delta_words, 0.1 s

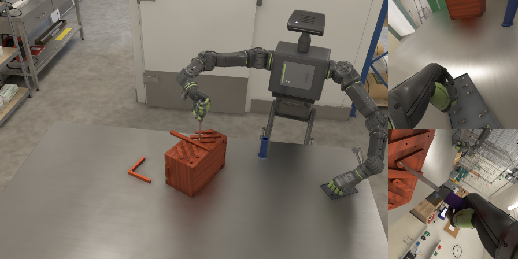R 30 961 1366, -19 27 -94, 97 20 -14, 0, tips 36 62 103, 20 35 71, 6 34 70, -9 31 66, -21 38 54. L 674 1307 1293, -10 96 27, 94 0 33, 0, tips 18 -35 106, 19 -58 108, 7 -43 74, -10 -40 66, -22 -39 60. Base. Camera 2090, 1 60 80, 100 -1 0

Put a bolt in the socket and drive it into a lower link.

R up 1 tipaway 0t499502499i501510487m500509488r498512486l501500499 L right 0 open 1t500500500i500500500m500500499r500500499l500500500 B500500500
